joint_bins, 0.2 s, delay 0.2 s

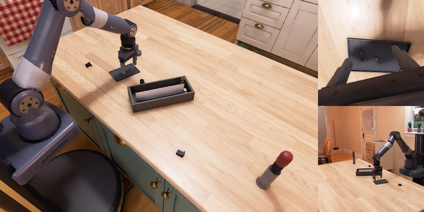R joints 8 51 73 5 59 81, 578 -56 44, -2 7 -100, -100 2 2, 87. Torso joints 430. Base. Camera -132 -682 748, 58 35 -74, 53 -85 0

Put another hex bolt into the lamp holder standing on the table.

144 141 115 171 150 98 77 128 128 128 128
